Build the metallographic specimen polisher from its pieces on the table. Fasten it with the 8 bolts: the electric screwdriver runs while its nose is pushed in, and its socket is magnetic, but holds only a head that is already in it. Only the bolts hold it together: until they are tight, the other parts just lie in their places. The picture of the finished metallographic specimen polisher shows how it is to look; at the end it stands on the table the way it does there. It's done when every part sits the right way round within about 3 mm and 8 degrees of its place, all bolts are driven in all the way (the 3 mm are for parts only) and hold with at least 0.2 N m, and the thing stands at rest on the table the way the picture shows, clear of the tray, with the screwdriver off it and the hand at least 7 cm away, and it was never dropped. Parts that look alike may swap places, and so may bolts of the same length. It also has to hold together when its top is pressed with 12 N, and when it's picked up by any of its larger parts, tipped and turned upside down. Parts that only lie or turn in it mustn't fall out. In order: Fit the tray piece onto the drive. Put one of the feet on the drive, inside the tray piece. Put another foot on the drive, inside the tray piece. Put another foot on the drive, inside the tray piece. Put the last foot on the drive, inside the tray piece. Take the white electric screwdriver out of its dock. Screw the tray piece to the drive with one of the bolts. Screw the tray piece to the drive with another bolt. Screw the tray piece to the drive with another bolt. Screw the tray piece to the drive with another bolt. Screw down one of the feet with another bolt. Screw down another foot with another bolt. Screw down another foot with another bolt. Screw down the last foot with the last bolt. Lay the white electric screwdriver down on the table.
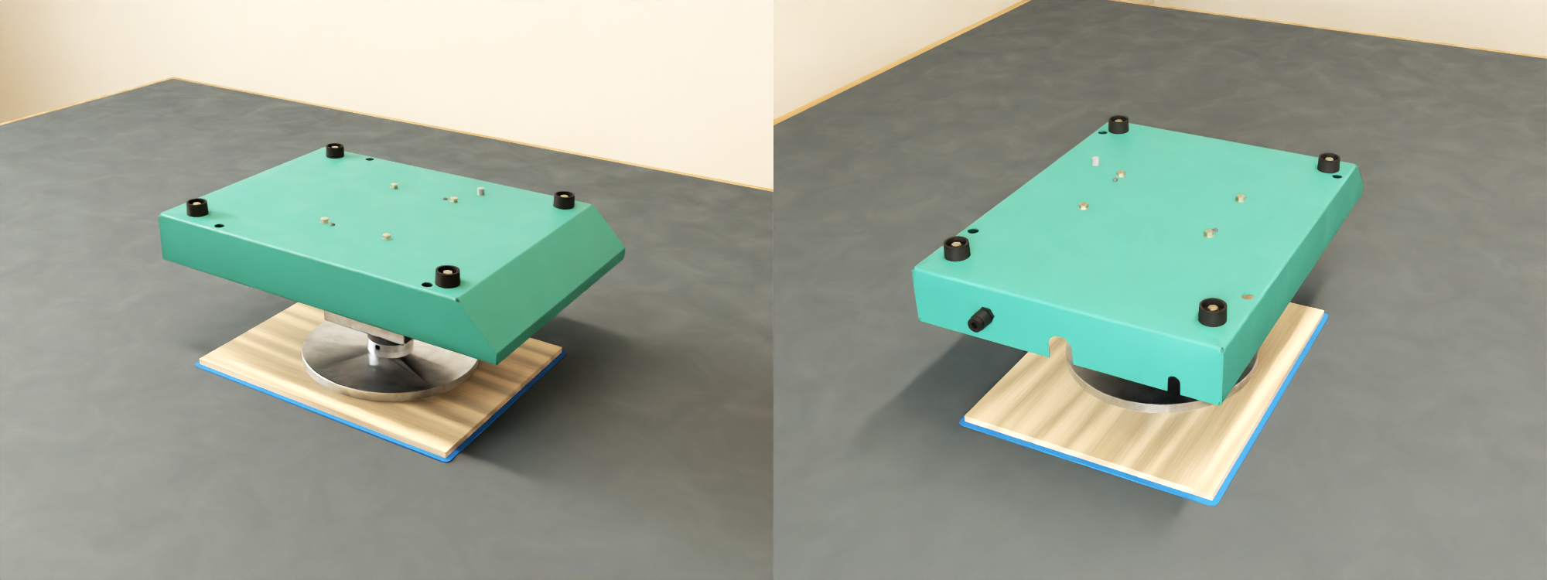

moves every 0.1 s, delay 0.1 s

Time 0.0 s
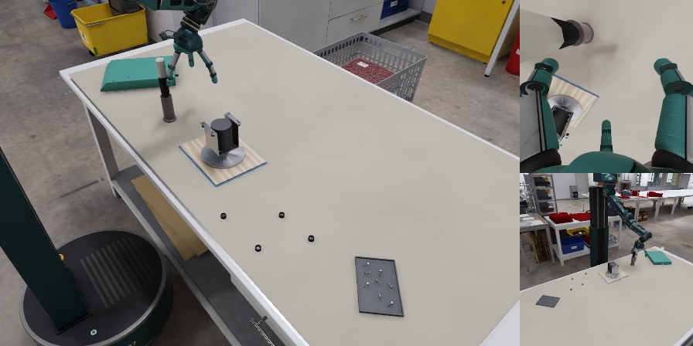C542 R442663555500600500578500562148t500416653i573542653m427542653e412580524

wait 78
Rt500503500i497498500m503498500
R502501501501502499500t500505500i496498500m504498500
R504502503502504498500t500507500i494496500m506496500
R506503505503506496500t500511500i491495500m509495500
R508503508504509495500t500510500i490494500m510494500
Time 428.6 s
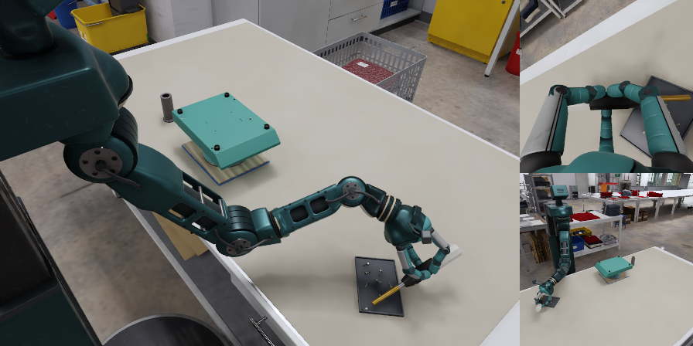C542 R592684376550574454420560510018t500490644i509505645m473516653e487667389

R502499491506505502500
R503499488507506503500
R503499487508506503500
R503499487508506503500
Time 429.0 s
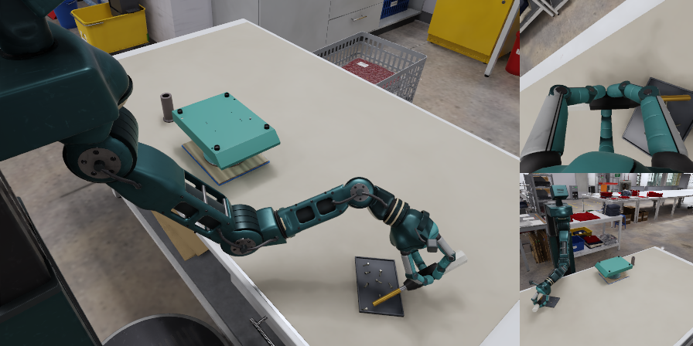C542 R593684372544579457420556520018t500490644i509505645m473516653e490665388

R503499487508506503500
R503499490507505502500
R502499494505503501500
R501499496502502501500
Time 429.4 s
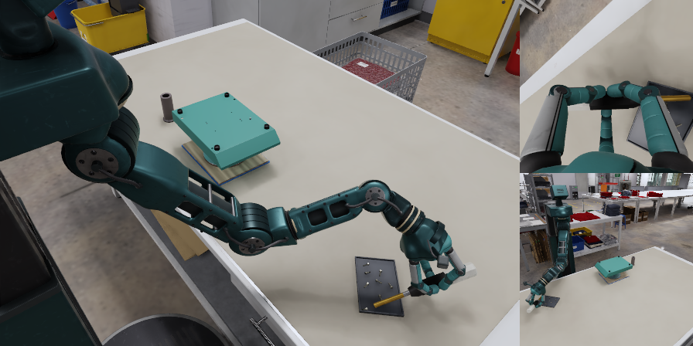C542 R594685367538585463420550533018t500490644i509505645m473516653e495661385

hold
hold
hold
hold
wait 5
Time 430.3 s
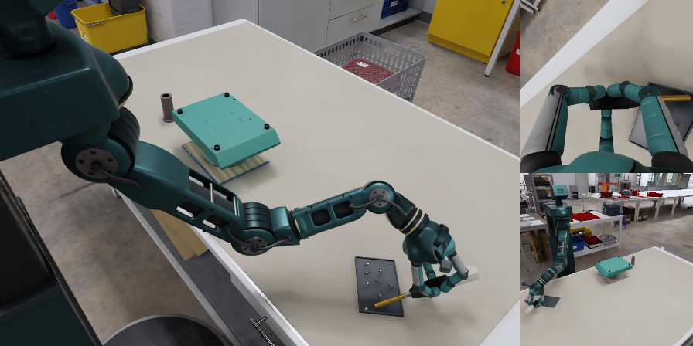C542 R595685366536586464420549535018t500490644i509505645m473516653e496660385

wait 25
R498499500
R496499500
R495501501
R495503501
R495503500
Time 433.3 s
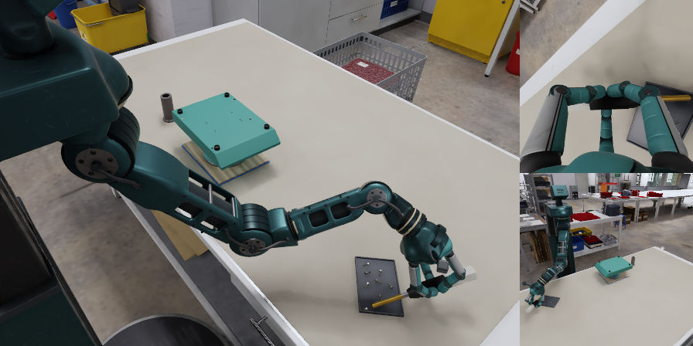C542 R593685366536586464420548535018t500490644i509505645m473516653e495661385

R497503500
R499503500
R498502500
R497500500
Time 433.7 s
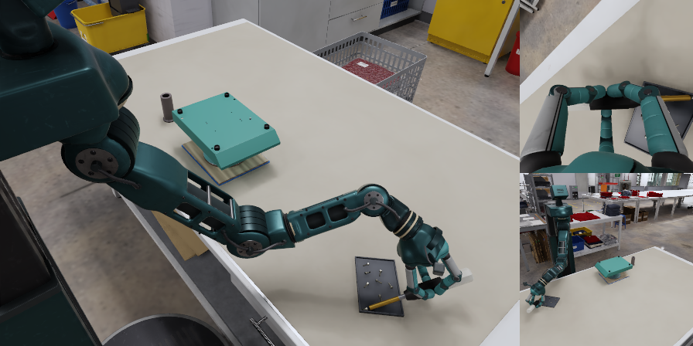C542 R592687366536586464420549535018t500490644i509505645m473516653e494662385

R497500500
R497499500
hold
R498498500
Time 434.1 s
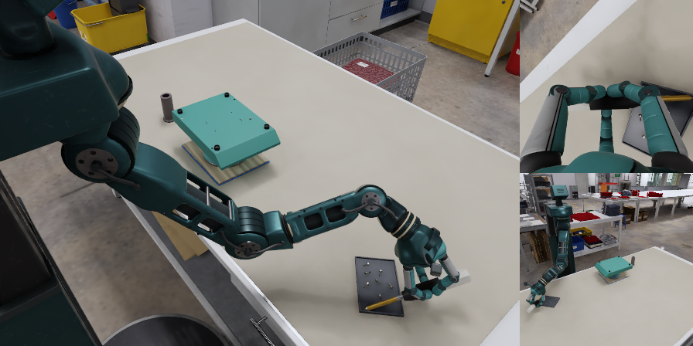C542 R591687366536586464420549535018t500490644i509505645m473516653e493663385

R498498501
hold
hold
hold
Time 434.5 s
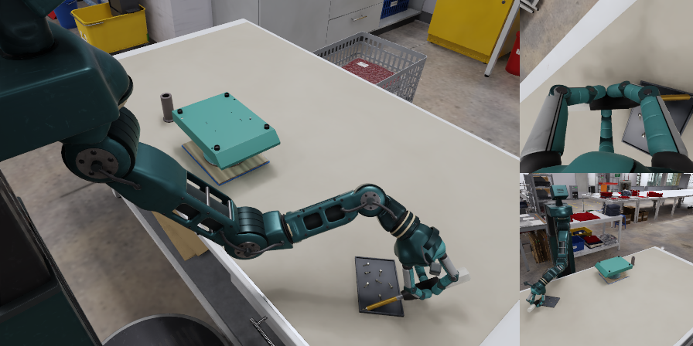C542 R591687366536586464420549535018t500490644i509505645m473516653e492663385

R498499500
R499498500
R500497501
R502495501498501499500
R504494502492504498500
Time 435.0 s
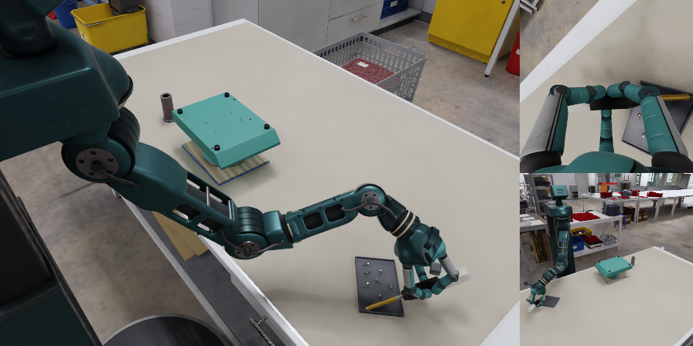C542 R591687366536586464420548535018t500490644i509505645m473516653e493663385

R506494503488506498500
R507495504486506498500
R505495503488505498500
R502496502
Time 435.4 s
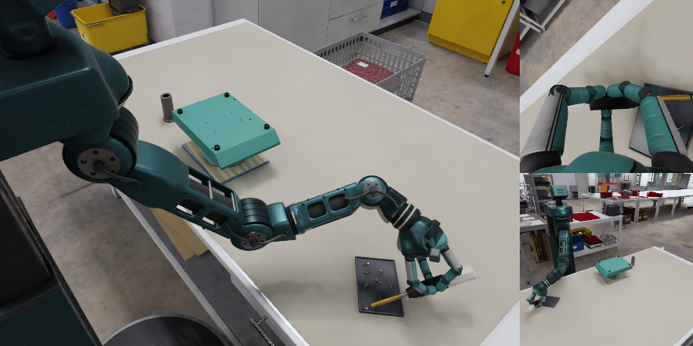C542 R593685366535578448424556533018t500490644i509505645m473516653e495660389

hold
R499499500
hold
hold
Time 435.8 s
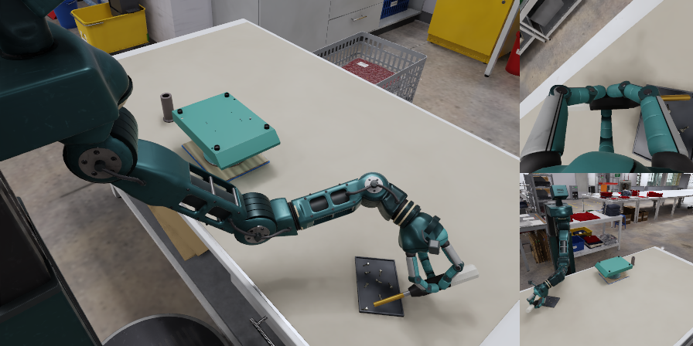C542 R594684367535575444425558531018t500490644i509505645m473516653e496659391

hold
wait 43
R499499500
R497500500
R495501499
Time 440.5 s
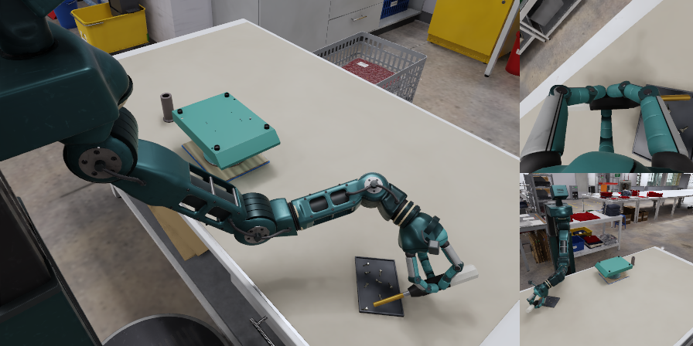C542 R594684367535575444425558531018t500490644i509505645m473516653e496659391

R495502498
R496503498
R498504500
R499503501
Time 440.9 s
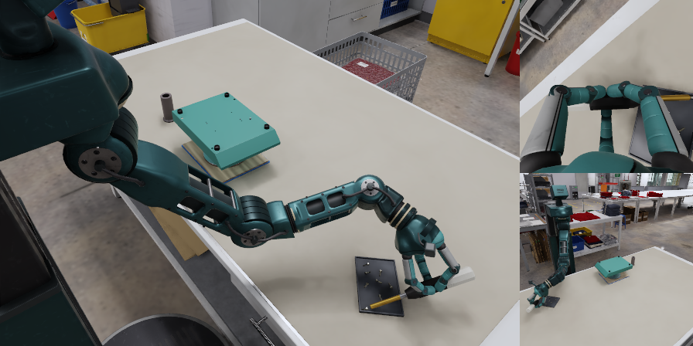C542 R592685366535575444425558531018t500490644i509505645m473516653e494661390

R498501501
R497500500
hold
R498499500
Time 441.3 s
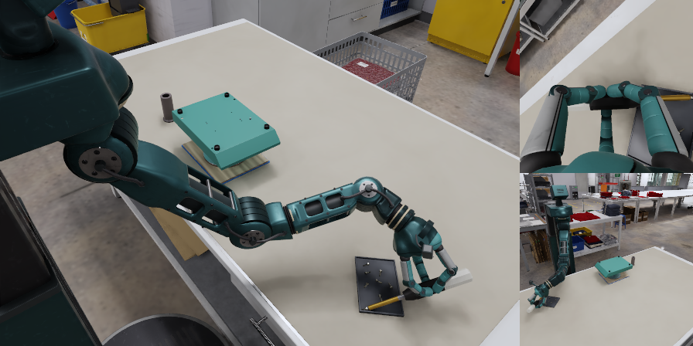C542 R591687366535575444425558531018t500490644i509505645m473516653e494661390

R497499500
hold
R498498500
hold
